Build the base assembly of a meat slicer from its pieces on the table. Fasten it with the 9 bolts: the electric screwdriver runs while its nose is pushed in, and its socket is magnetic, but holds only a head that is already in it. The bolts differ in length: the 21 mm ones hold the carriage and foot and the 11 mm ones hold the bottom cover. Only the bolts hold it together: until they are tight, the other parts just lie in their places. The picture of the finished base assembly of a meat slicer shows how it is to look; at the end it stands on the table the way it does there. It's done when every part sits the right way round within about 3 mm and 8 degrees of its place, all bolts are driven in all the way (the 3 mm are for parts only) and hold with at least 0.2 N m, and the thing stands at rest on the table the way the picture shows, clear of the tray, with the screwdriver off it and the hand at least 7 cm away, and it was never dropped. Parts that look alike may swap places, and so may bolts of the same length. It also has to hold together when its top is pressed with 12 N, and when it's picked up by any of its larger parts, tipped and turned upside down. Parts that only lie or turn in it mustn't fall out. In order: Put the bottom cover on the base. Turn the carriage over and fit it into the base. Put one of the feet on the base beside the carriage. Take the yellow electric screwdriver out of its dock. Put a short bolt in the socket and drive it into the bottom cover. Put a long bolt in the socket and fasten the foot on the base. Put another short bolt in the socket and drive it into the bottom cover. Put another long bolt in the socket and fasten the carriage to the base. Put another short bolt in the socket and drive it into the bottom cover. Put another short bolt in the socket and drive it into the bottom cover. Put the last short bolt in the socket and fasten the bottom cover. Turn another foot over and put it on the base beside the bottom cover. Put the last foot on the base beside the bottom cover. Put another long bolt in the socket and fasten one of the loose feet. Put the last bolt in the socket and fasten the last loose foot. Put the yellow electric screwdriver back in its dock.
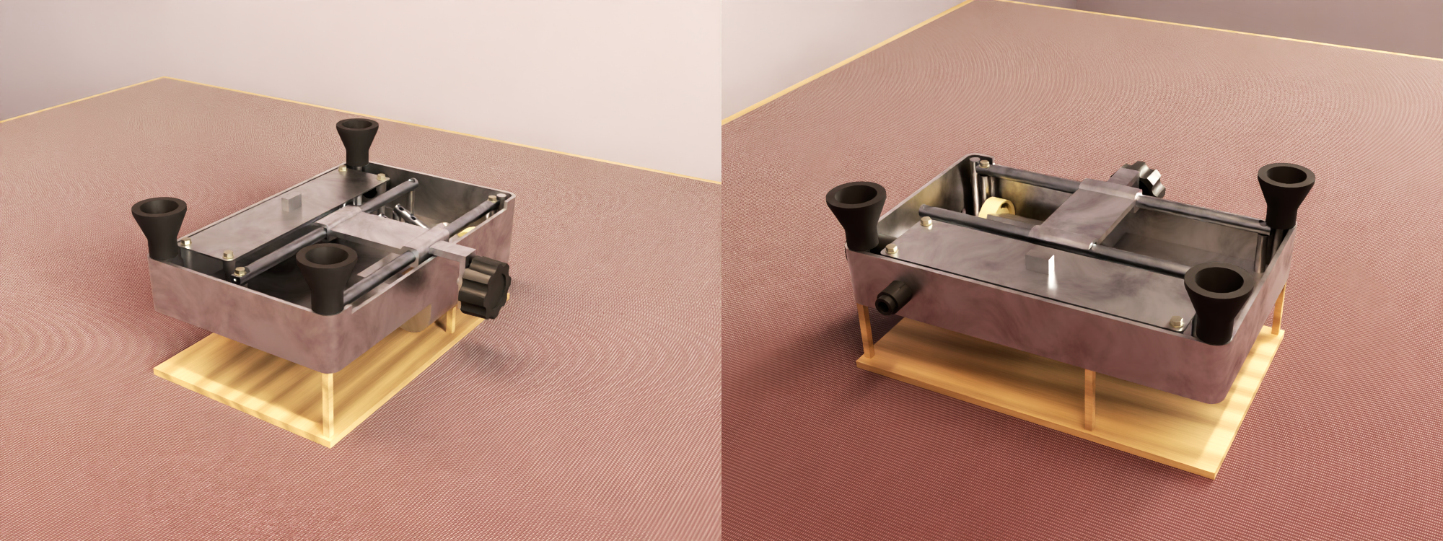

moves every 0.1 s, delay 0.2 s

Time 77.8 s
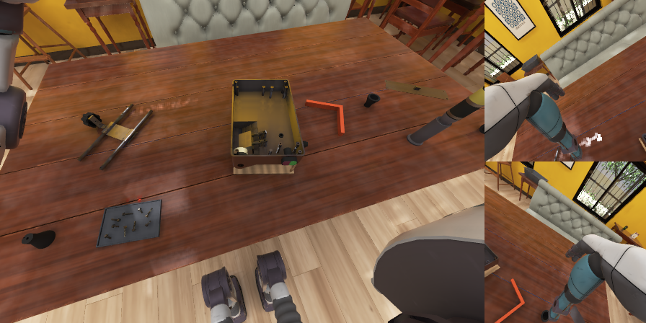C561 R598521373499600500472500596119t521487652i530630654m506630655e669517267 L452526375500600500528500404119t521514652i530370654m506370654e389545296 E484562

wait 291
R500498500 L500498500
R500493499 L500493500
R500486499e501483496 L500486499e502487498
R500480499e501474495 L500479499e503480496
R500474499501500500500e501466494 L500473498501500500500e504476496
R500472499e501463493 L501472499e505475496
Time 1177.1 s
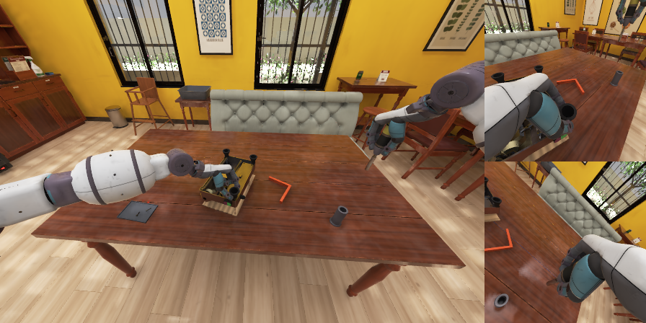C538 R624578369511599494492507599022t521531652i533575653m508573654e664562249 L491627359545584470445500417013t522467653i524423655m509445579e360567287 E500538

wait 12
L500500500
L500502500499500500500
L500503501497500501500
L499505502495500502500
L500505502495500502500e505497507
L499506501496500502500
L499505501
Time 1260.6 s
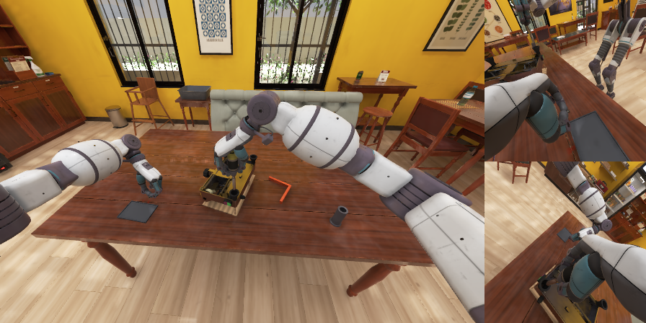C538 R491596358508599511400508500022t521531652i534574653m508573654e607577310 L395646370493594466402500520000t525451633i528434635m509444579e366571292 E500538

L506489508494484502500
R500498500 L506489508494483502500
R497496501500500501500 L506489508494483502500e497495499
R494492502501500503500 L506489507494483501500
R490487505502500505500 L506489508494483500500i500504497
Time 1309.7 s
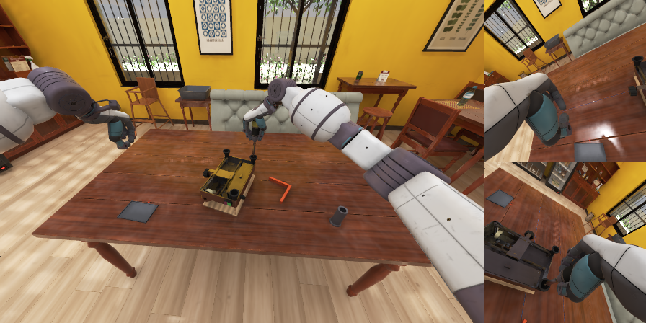C538 R515597421508599508413503550022t522531652i534574654m509574654e598568317 L393581377500600500518500402001t524457633i527426635m509445593e336539253 E500538

R503508497502500504500e511508493
R503508498501500503500
R503505498501500502500
R501503499
R500502499
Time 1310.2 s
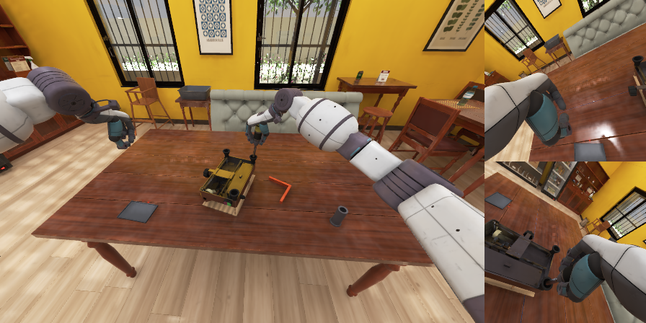C538 R517602420500599512414494550022t522531652i534574654m509574654e604573313 L393581377500600500518500402001t524457633i527426635m509445593e336539253 E500538

R501501499
R502499499
R502499498
hold
R500499500499500499500
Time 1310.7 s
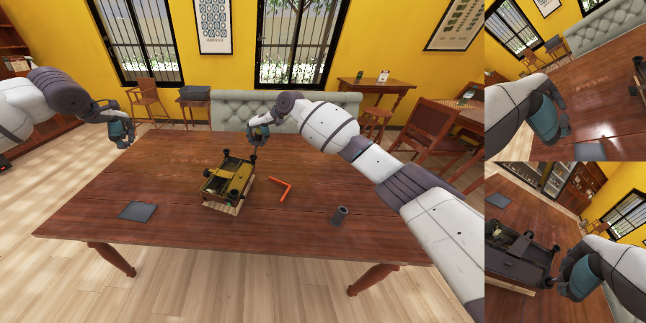C538 R518603419500599513414493550022t522531652i534574654m509574654e605574312 L393581377500600500518500402001t524457633i527426635m509445593e336539253 E500538

R499499501499500498500
R497499501499500498500
R497499501499500498500
R497498501499500498500
R498498501499500498500
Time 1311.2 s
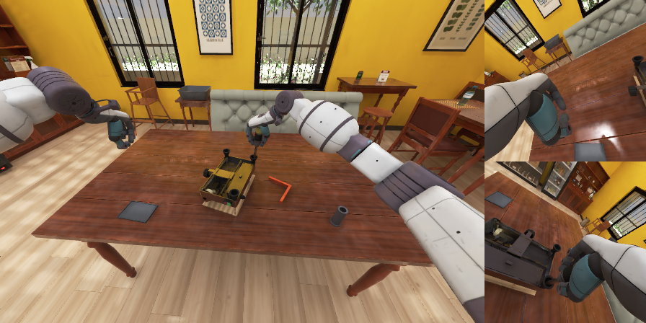C538 R518603420501599512413495550022t522531652i534574654m509574654e604574313 L393581377500600500518500402001t524457633i527426635m509445593e336539253 E500538

R498498501499500498500
R498498501499500498500
R497498501499500498500
R497498501499500498500
R497498501499500498500
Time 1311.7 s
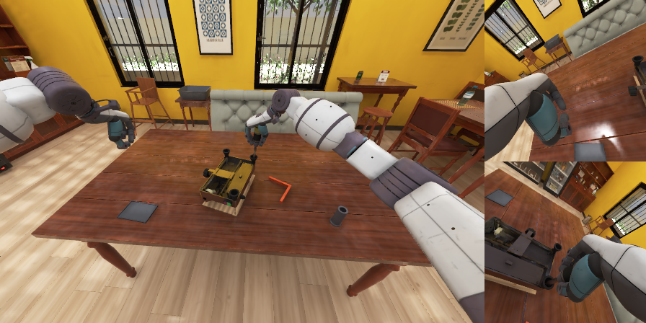C538 R517603420505599510413499550022t522531652i534574654m509574654e601572315 L393581377500600500518500402001t524457633i527426635m509445593e336539253 E500538

hold
R498499500499500498500
R498499501
R497498501499500498500
R498498501499500498500
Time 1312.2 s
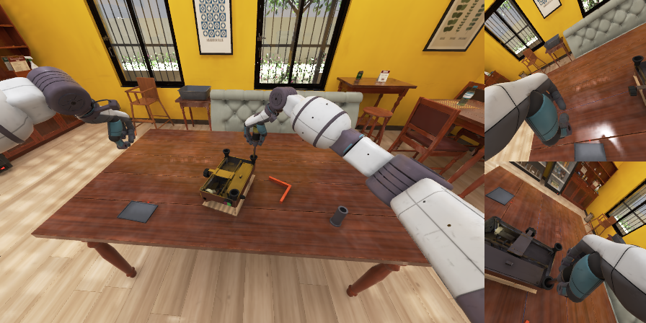C538 R515603421508599508413503550022t522531652i534574654m509574654e598570316 L393581377500600500518500402001t524457633i527426635m509445593e336539253 E500538

R497498501499500498500
R497499501
R497499501500500499500
R498499501500500499500
R499500500
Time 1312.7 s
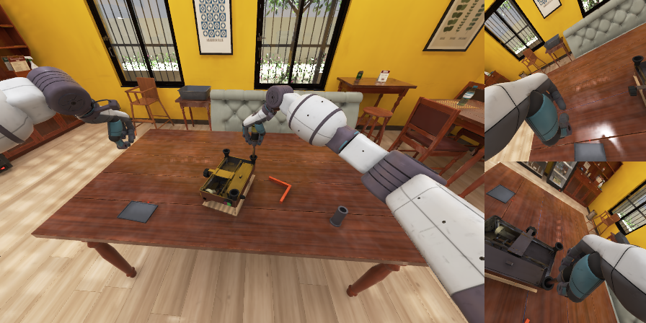C538 R514603421511599506414506550022t522531652i534574654m509574654e596569318 L393581377500600500518500402001t524457633i527426635m509445593e336539253 E500538

hold
hold
hold
hold
hold
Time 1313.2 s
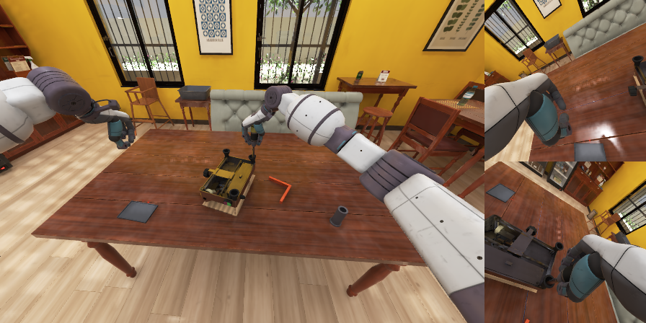C538 R514603422512599506414507550022t522531652i534574654m509574654e595569318 L393581377500600500518500402001t524457633i527426635m509445593e336539253 E500538

hold
hold
hold
hold
hold
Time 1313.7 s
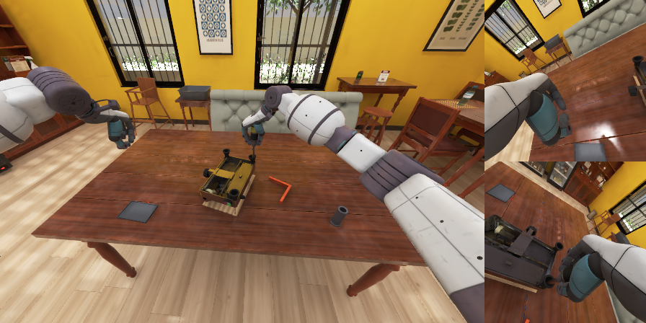C538 R514603422512599506414507550022t522531652i534574654m509574654e595569318 L393581377500600500518500402001t524457633i527426635m509445593e336539253 E500538

Ri497487495
hold
hold
hold
hold
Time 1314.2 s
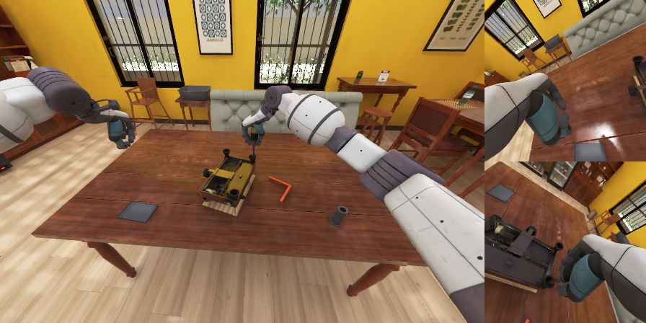C538 R514603422512599506414507550022t522531652i534574654m509574654e595569318 L393581377500600500518500402001t524457633i527426635m509445593e336539253 E500538

hold
hold
hold
hold
hold
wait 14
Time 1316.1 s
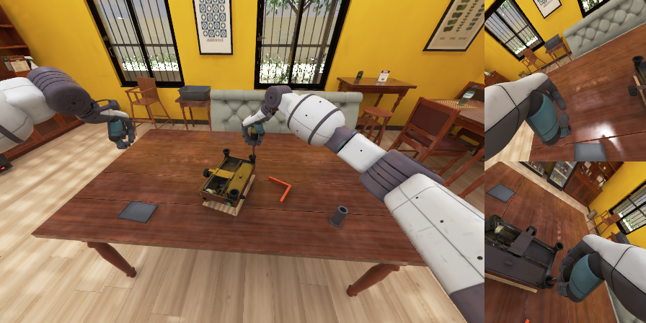C538 R514603422512599506414507550022t522531652i534574654m509574654e595569318 L393581377500600500518500402001t524457633i527426635m509445593e336539253 E500538

hold
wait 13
R500500500
R500501500
R500503500
R500504500499500500500
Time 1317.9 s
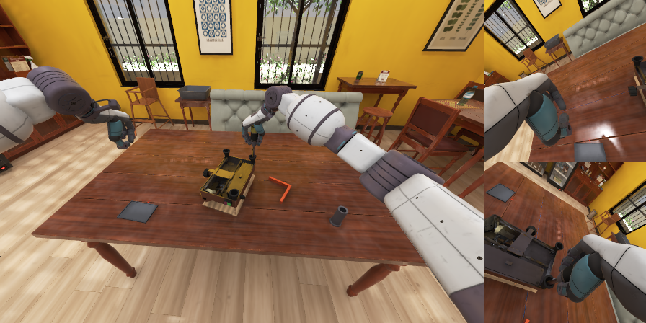C538 R514604422512599506414507550022t522531652i534574654m509574654e595569318 L393581377500600500518500402001t524457633i527426635m509445593e336539253 E500538

R500504500t502520495
R500502500
R501500500
hold
R500499500
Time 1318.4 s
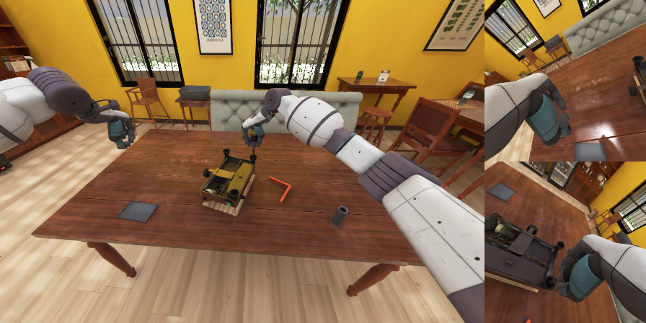C538 R514606422512599505414508550022t522531652i534574654m509574654e595570318 L393581377500600500518500402001t524457633i527426635m509445593e336539253 E500538

R500501500
R500502500
R500503500i498488495
R500504500
hold
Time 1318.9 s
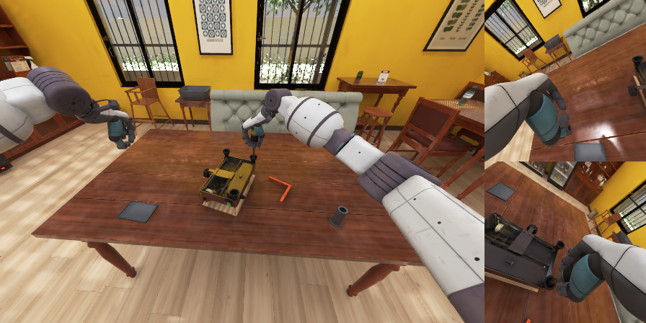C538 R514606422512599506414507550022t522531652i534574653m509574654e595570318 L393581377500600500518500402001t524457633i527426635m509445593e336539253 E500538

R499503500
R499503499
hold
R500504499500500500500
R501504500
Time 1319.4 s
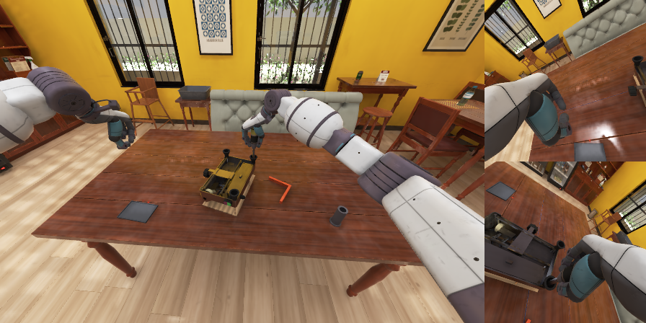C538 R514607422512599506414508550022t522531652i534574653m509574654e594570318 L393581377500600500518500402001t524457633i527426635m509445593e336539253 E500538

hold
R501504501
hold
R500504501
hold
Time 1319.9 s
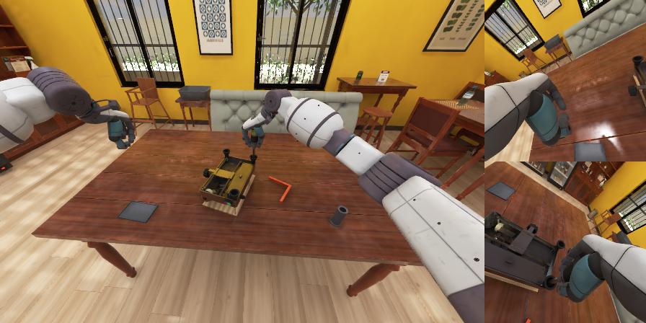C538 R514607422512599506414507550022t522531652i534574653m509574654e595571318 L393581377500600500518500402001t524457633i527426635m509445593e336539253 E500538

hold
R500504500
hold
R500504500
R500504500
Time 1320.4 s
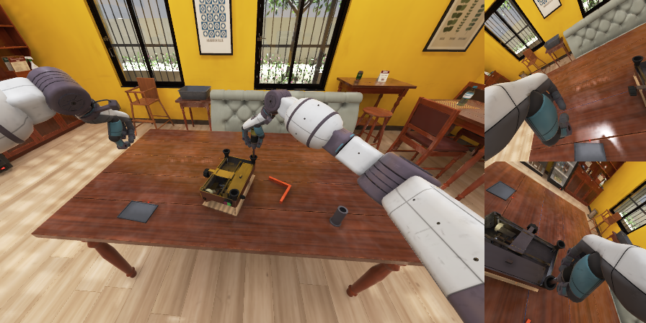C538 R514607422512599506414508550022t522531652i534574653m509574654e594571318 L393581377500600500518500402001t524457633i527426635m509445593e336539253 E500538

R500505500
hold
hold
hold
hold
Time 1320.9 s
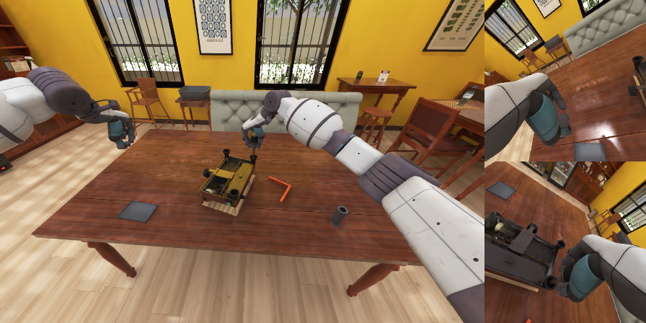C538 R514607422512599506414508550022t522531652i534574653m509574654e594571318 L393580377500600500518500402001t524457633i527426635m509445593e336539253 E500538

hold
R500505500
hold
hold
hold
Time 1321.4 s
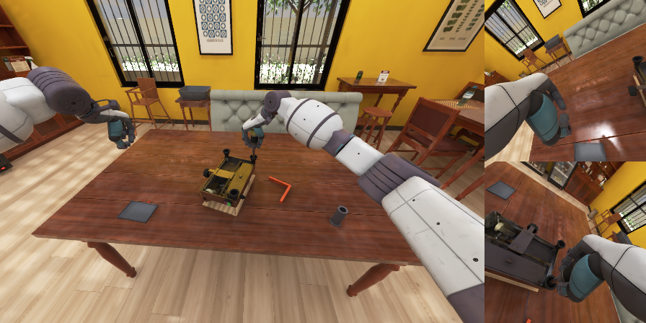C538 R514608422512599506414508550022t522531652i534574653m509574654e594571318 L393580377500600500518500402001t524457633i527426635m509445593e336539253 E500538

hold
hold
hold
R500505500
hold
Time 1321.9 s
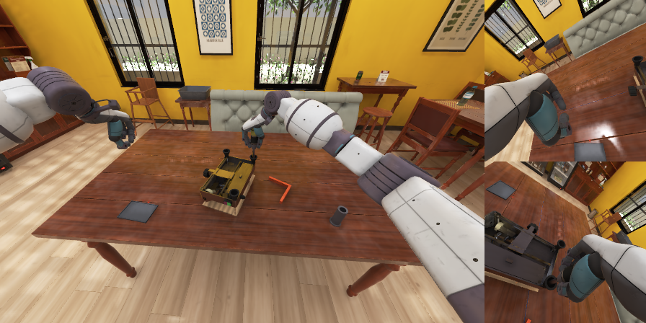C538 R514608422512599506414508550022t522531652i534574653m509574654e594571318 L393580377500600500518500402001t524457633i527426635m509445593e336539253 E500538

hold
hold
hold
R500505500
hold
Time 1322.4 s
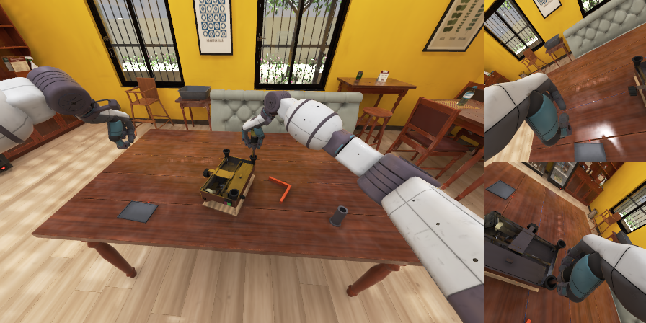C538 R514608422512599506414508550022t522531652i534574653m509573654e594571318 L393580377500600500518500402001t524457633i527426635m509445593e336539253 E500538

hold
hold
hold
hold
hold
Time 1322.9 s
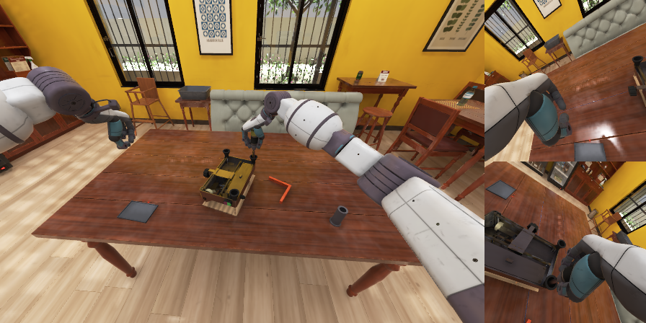C538 R514608422512599506414508550022t522531652i534574653m509573654e594571318 L393580377500600500518500402001t524457633i527426635m509445593e336539253 E500538

hold
hold
Rt507521494i498490496
R501503501i498491497m499492497
hold
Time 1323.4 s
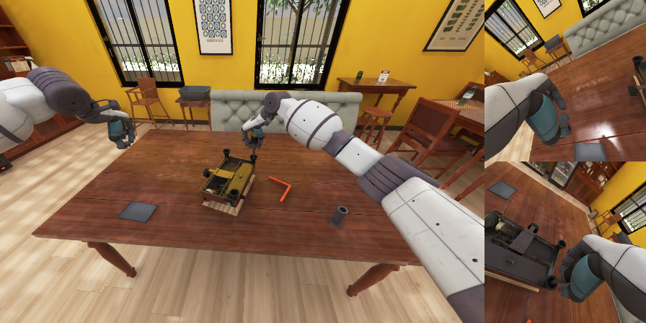C538 R514608422512599506413508549022t519531652i534572653m509574654e594571318 L393580377500600500518500402001t524457633i527426635m509445593e336539253 E500538

hold
Rm499494497
hold
hold
Rm500494498
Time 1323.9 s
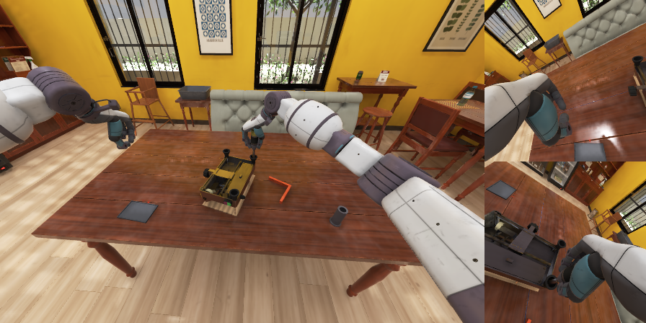C538 R514608422512599506414508550022t521531652i534573653m508574653e594571318 L393580377500600500518500402001t524457633i527426635m509445593e336539253 E500538

hold
hold
hold
Ri497489496
hold
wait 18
